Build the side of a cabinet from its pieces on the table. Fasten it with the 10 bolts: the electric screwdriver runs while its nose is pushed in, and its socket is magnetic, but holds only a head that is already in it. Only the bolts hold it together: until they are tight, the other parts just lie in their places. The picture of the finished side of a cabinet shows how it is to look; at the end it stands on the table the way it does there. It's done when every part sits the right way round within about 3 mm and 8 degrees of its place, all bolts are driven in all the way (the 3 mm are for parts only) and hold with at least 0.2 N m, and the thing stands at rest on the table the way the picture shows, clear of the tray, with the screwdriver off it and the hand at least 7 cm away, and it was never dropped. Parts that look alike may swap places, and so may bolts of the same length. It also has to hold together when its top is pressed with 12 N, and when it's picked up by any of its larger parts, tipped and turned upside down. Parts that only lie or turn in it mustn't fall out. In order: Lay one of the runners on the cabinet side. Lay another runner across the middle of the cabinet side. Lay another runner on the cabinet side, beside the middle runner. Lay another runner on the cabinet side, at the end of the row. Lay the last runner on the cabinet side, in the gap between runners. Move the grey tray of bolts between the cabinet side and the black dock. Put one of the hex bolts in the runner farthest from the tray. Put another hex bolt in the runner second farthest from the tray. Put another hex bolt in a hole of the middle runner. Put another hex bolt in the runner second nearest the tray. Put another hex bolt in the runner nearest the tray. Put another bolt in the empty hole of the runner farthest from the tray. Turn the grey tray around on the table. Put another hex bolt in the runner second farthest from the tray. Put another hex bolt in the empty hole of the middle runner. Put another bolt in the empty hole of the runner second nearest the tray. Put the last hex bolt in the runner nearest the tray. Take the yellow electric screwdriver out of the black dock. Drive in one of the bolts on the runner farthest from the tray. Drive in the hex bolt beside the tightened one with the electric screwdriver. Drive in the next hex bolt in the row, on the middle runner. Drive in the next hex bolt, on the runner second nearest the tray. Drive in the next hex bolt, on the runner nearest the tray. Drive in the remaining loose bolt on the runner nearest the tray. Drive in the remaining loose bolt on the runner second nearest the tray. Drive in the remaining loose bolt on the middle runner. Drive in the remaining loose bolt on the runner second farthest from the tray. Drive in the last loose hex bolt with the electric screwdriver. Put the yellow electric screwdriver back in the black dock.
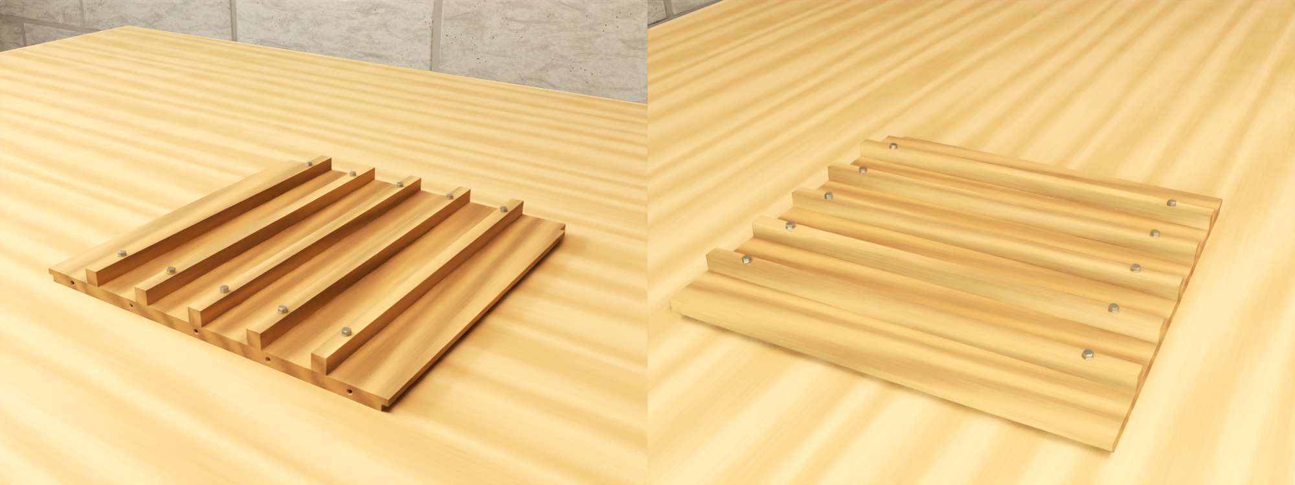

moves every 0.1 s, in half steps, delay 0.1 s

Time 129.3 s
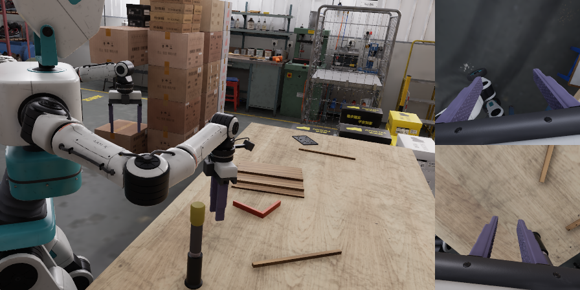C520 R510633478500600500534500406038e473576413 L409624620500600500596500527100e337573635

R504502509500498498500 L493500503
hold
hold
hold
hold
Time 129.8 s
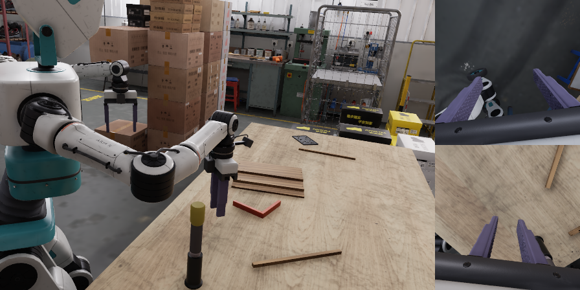C520 R511633481501600500537500407038e474577416 L406625621500600500596500529100e333571634

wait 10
R500500500500500500496
R505502495500504500500
R515506489500510500500
R526512477500516500500
R538516470500522500500
R545518463500528500500
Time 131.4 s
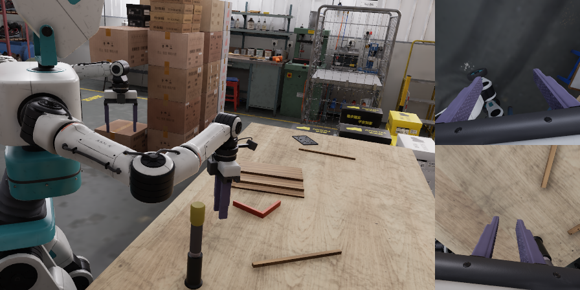C520 R513634480500600500532500405034e474577415 L406625621500600500596500529100e333571634

R550522460500532500500
R551524456500532500500
R551526458500532500500
R553526459499534498500
R554524461499534498500
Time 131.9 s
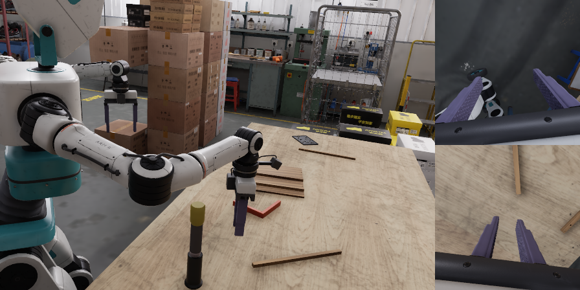C520 R527641468499600500501500400034e474578415 L406625621500600500596500529100e333571634

R554524461498532500500
R553524459500532500500
R548522462500532498500
R543520463499528498500
R537516472499524498500
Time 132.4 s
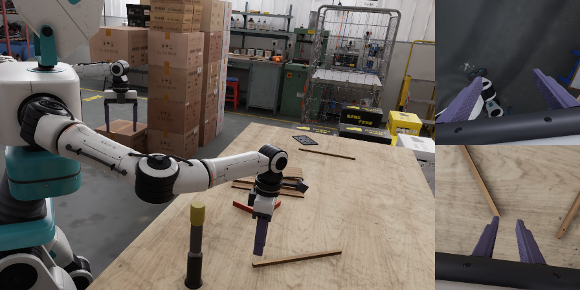C520 R541648457499600500470500405034e476580421 L406625621500600500596500529100e333571634

R530514478499518498500
R517508488500510498500
hold
hold
R500502500498500500500
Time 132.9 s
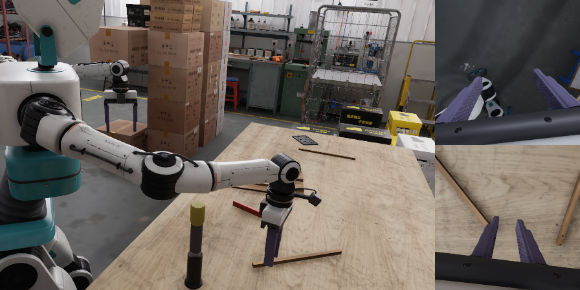C520 R548650452500600500457500410034e478580425 L406625621500600500596500529100e333571634

hold
R500500500
hold
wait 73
R500500500500500500505
R501500486499500498500
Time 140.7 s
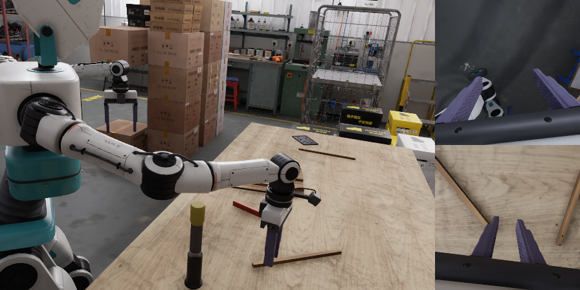C520 R548651452500600499457499410034e478580425 L406625621500600500596500529100e333571634

R501502467497500493500
R501504441494500488500
R502506420493500484497
R501508408492500482500
R502508402490500479500
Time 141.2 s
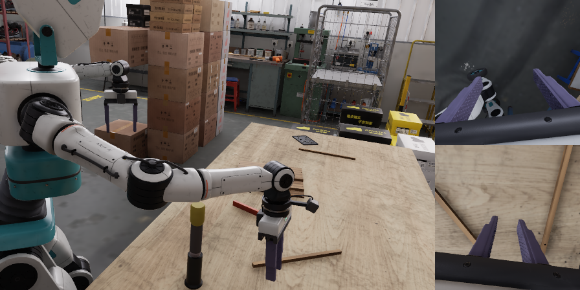C520 R548652440508600495457499410039e473580415 L406625621500600500596500529100e333571634

R504508402488500479500
R503508408490500479500
R501514422492500482500
R501522441495500487500
R500526463496500493500
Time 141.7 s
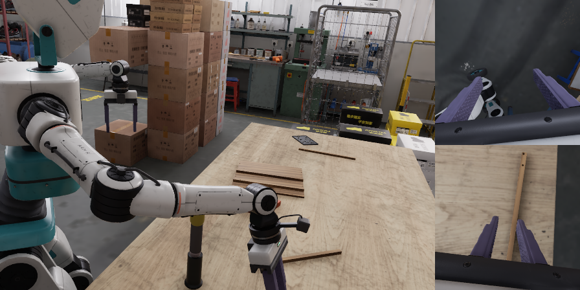C520 R549655413528595486457500410036e461577398 L406625621500600500596500529100e333571634

R500524482
R501516494
R500506500500500498500
hold
hold
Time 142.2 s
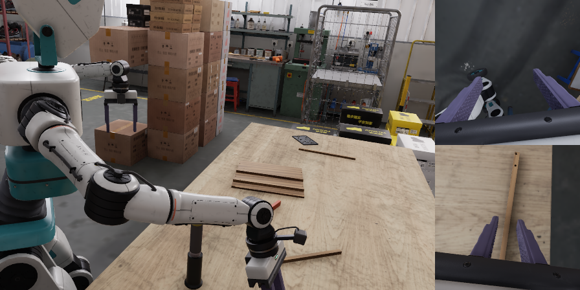C520 R549659410531594485457500410036e459578396 L406625621500600500596500529100e333571634

hold
hold
R500500500
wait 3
R500502500
R502506500
R502508500
R500510500
R500510500
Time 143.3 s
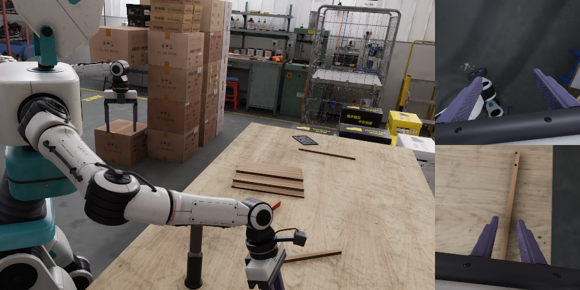C520 R550660410531594485457500410036e459578396 L406625621500600500596500529100e333571634

R500510500
R500510498
R500510498
R500510500
R501510502
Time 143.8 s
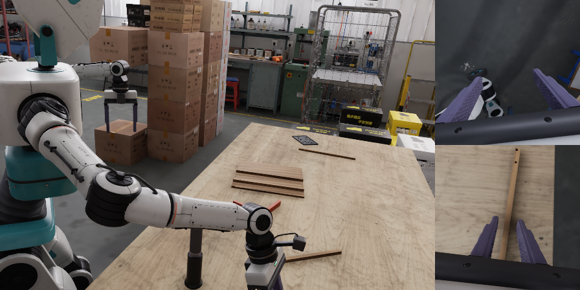C520 R550663409531594485457500410036e460579397 L406625621500600500596500529100e333571634

R502508500
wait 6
R500500500500500500464
hold
hold
hold
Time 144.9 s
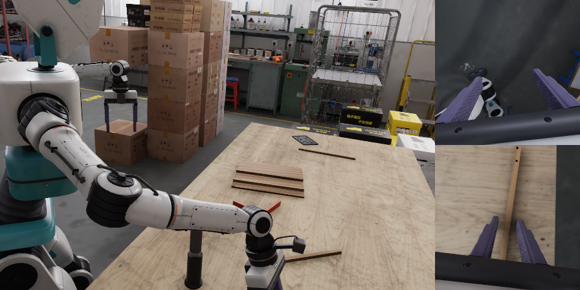C520 R550665409531594485457500410036e460580397 L406625621500600500596500529100e333571634

hold
hold
hold
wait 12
R498486500
R498466501
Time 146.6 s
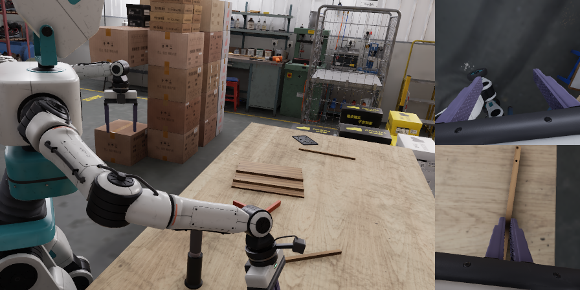C520 R550665410531594485457500410010e460580397 L406625621500600500596500529100e333571634

R499444506502502500500
R497432512503502503500
R494426525507504504500
R490426543514508503500
R487432558521512505500
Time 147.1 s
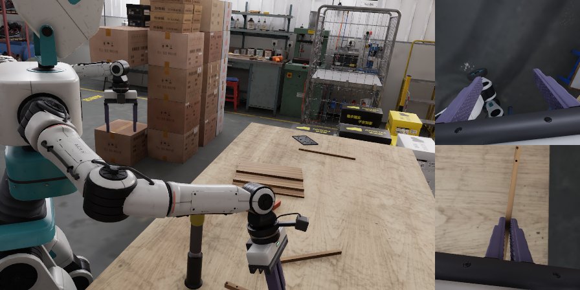C520 R549649413530595487455502411010e459576395 L406625621500600500596500529100e333571634

R483440574527514508500 L500500498500500500460
R481442584531514509500 L505498495499502498460
R478442585531516509500 L512496493497506493460
R478442585531516509500e509488506 L519492488494512488500
R479442583530516511500 L527490482489516485460
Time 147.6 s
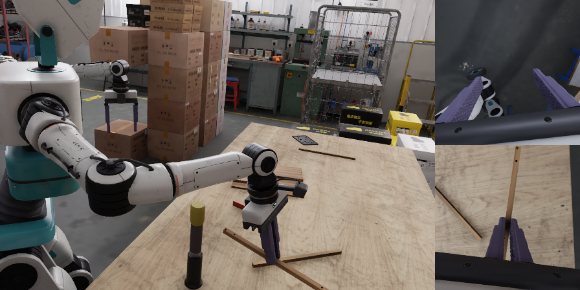C520 R544632433523597507443520420010e460573396 L407624620502600499596498527090e333571634

R477440583530516513500 L534488475486520480472
R473438582529518515500 L538484470487522476500
R471438582527518516500 L538482468487524476500
R471438582527516518500 L538480468485524476500
R471438582527516518500 L540480468485524476500
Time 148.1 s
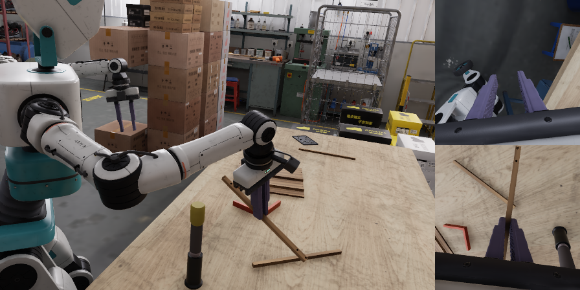C520 R538617453516595528429531436010e463571399 L415621614517598488598484511040e331570634

R470438577527516518500 L540482468485524476500
R467442572524516520500 L540482468485524476500
R466446568524516522500 L540480468485524476500
R464450566523516524500 L540482468485524476500
R464452566523514526500 L540482468485524476500
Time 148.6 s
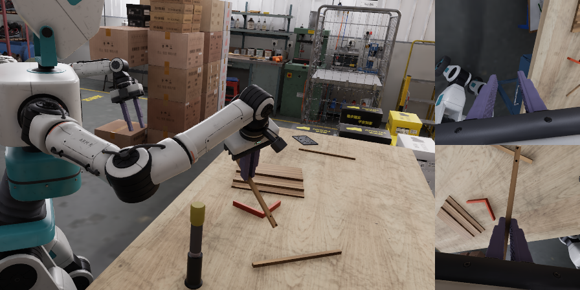C520 R528599476504586550414528458010e467570404 L427615605534588467591461491040e331571634

R466454566521514525500 L540480470485524476500
R469454563521516525500 L538480470485524476500
R468456558520516527500 L536480469487524476500
R469458554518514527500 L536478467487522476500e524518501
R469466552516512528500 L536478467485522476500
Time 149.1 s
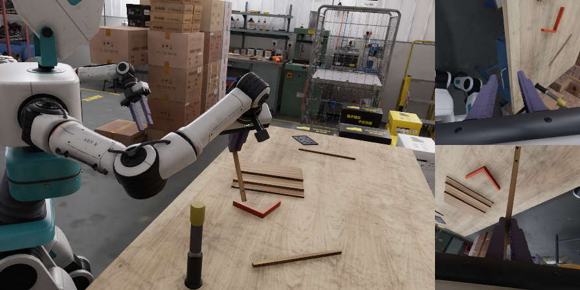C520 R519586494493575566404512476010e470570408 L438610596542573446576439478040e336576634

R468470548516512530500 L534480467485524476500
R469476546516512530500 L536480469485524476500
R469476546516512530500 L536478469485524476500
R469478544515512532500 L534480469487524476500
R470478542513512532500 L531480470487524476500
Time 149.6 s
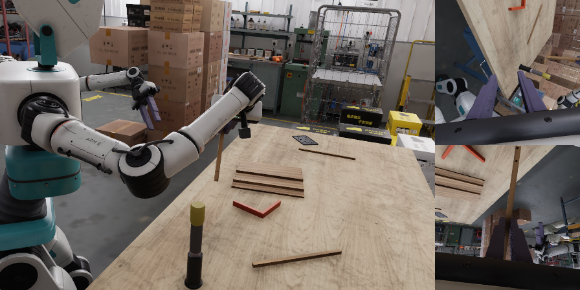C520 R510578507482561578402487488010e472571410 L448604587542554427554421473040e346584634

R468484540511510531500 L531478470485524478500
R468490540511510531500 L531478470485524478500
R471496536511510533500 L531478470487522476500
R474498531508508535500 L531476470487522476500e559522483
R475502529508508535500 L530478468485524476500
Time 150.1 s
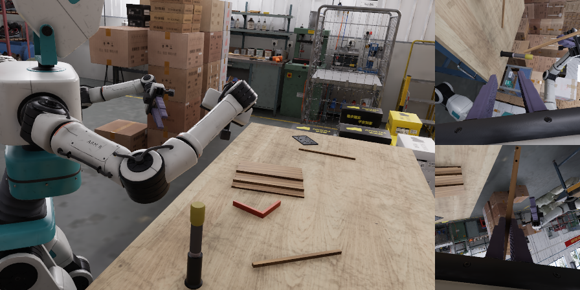C520 R501574518475545586409458496010e471574410 L457598579534535412529408474040e362594630

R474506531509508533500 L530482468485524476500
R475508529509508533500 L529480472487524476500
R477508530508506535500 L529478472487524476500
R477510528506506534500 L529480472487522478500
R478514524505506534500 L529482472487522478500
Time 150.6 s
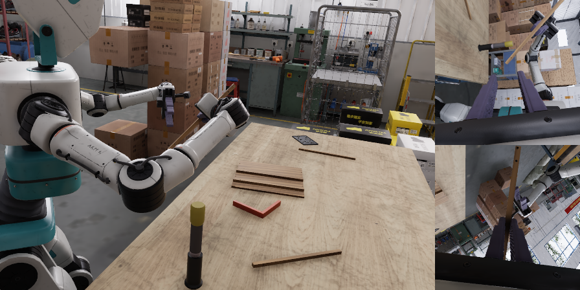C520 R494575527469529590428431497010e470579410 L465592571517516403502401484040e382599623

R477518521504504536500e495510495 L526482467488520479500
R479524520504504536500e496502493 L520486459490516483500
R483524519502504535500e497500495 L513492452493512488500
R483526519502504535500e499502498 L509496445496508493500
R484524517503504533500 L505500442
